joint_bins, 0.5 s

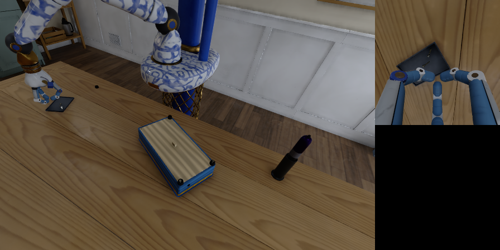R joints 32 61 -9 75 11 45 -12, 508 -343 43, 0 0 -100, 85 -53 0, 12, tips 0 -14 132, 13 7 132, -12 7 133. Torso joints 562. Base. Camera 816 497 577, -67 -30 -68, -48 87 9

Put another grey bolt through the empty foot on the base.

123 125 119 137 140 124 162 23 128 128 128 128 128 128 128 128 128 128 128 128 128
